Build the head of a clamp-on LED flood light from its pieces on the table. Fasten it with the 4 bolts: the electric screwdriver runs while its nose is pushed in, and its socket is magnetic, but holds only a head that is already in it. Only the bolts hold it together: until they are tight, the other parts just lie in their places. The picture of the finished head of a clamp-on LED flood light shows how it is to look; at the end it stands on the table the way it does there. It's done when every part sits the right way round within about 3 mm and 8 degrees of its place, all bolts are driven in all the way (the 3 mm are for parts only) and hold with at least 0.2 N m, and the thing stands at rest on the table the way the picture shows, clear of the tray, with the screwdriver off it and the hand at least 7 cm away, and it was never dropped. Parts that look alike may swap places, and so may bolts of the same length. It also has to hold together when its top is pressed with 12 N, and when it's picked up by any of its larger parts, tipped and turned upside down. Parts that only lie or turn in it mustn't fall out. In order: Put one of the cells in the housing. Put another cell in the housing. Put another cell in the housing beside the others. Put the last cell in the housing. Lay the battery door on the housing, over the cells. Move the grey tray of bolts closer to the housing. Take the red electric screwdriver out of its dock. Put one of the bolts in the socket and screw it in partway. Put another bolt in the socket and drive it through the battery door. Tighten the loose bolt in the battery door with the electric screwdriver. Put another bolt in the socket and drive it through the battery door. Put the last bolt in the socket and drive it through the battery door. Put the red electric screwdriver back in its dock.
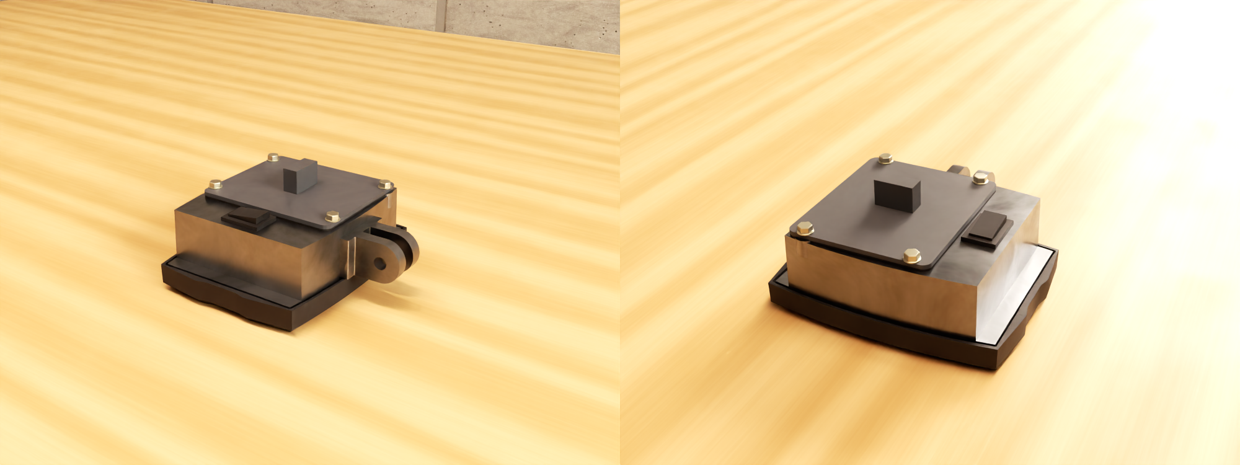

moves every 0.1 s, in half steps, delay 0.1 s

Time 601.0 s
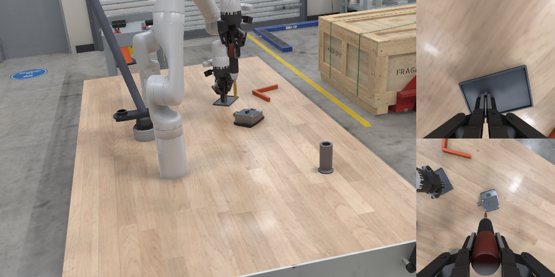C524 R515618690500600500564500423033e471517628 L503684750500600500566500575002e479543706

L501478496500504500500
L506464491498512502500
L511462488493526505500
L514466483488542506500
L515472481484556507500
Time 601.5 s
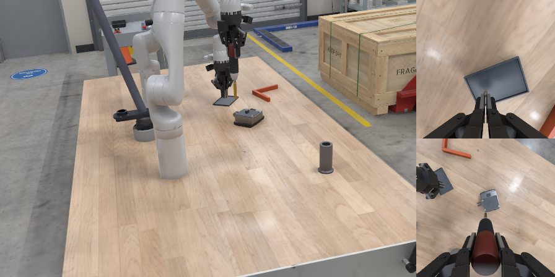C524 R515618690500600500564500423033e471517628 L505676747498600495579505561002e474537710

L513478478482562506500
L515480479481564504500
L515482481479562503500
L514482485477560501500
L511484486476560499500
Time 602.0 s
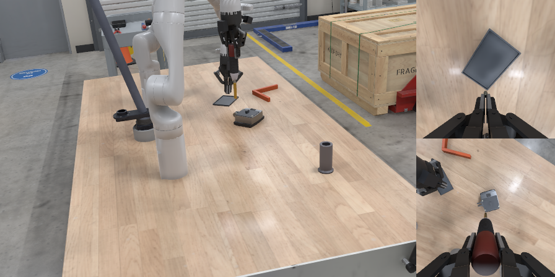C524 R515618690500600500564500423033e471517628 L508671742488598482599514506002e478534723

L512482484474562496500e520486574
L515482481472562496500e519482595
L517480481471562493500e518486601
L515482481471562491500e519494599
L515484481468562489500e521500599
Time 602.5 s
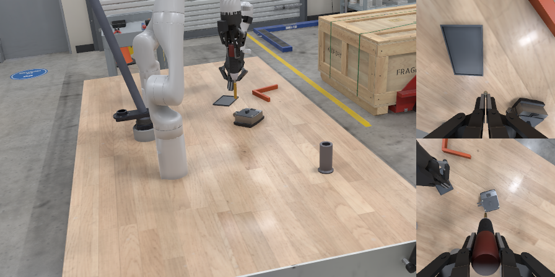C524 R515618690500600500564500423033e471517628 L511666737478592468585502448002e483531746

L515488481466560488500e527510598
L515494481466558486500e530520601
L515498481465558484500e532528604
L515498481463556483500e531536606
L514498483461554483500e531544606
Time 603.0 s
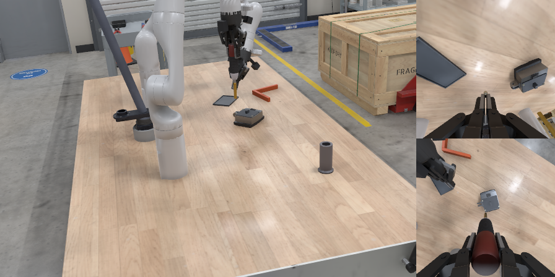C524 R515618690500600500564500423033e471517628 L515664733469584456543471415002e491536772

L514498483461550481500
L512500482464548479500
R502496500 L510502482464546479500
R503496503500498500500 L510502482462544479500
R505496503500492500500 L510500482460544477500
